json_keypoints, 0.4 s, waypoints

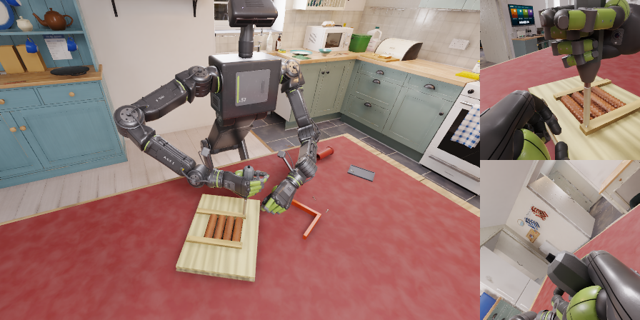R 466 -143 208, 0 100 1, 100 0 3, 0, tips 16 48 120, 17 60 122, 6 43 78, -10 38 74, -22 35 71. L 475 -143 60, -26 -58 -77, -72 65 -24, 2, tips 18 -34 106, 18 -60 108, 7 -43 74, -10 -40 66, -22 -39 59. Base. Camera 946 -477 681, -72 37 -58, 43 90 3
{"right": {"points": [466.6, -263.1, 206.9, 456.3, -143.1, 207.9, 476.3, -143.1, 208.5], "thumb": [16.1, 47.9, 119.8], "index": [17.4, 59.7, 122.1], "middle": [5.8, 43.0, 77.7], "ring": [-9.7, 37.8, 74.3], "little": [-22.0, 35.5, 70.7]}, "left": {"points": [506.4, -73.3, 152.6, 466.8, -135.7, 57.4, 483.0, -150.2, 62.8], "thumb": [17.7, -34.3, 106.2], "index": [18.1, -60.1, 107.6], "middle": [6.6, -43.3, 73.7], "ring": [-9.8, -40.5, 65.9], "little": [-21.7, -39.5, 59.0]}, "base": [0.0, 0.0, 0.000]}

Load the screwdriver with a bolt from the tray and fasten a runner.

{"right": {"points": [467.1, -262.0, 200.2, 456.6, -142.0, 200.7, 477.0, -142.0, 201.2], "thumb": [16.9, 55.4, 117.1], "index": [17.1, 57.1, 121.4], "middle": [5.9, 42.1, 73.0], "ring": [-9.9, 40.8, 65.4], "little": [-20.7, 39.1, 59.8]}, "left": {"points": [507.5, -73.3, 152.4, 467.7, -135.6, 57.3, 483.9, -150.1, 62.6], "thumb": [17.7, -34.4, 106.2], "index": [18.4, -60.6, 107.4], "middle": [6.6, -43.4, 73.8], "ring": [-9.8, -40.5, 65.8], "little": [-21.5, -39.4, 59.3]}, "base": [0.0, 0.6, 0.000]}
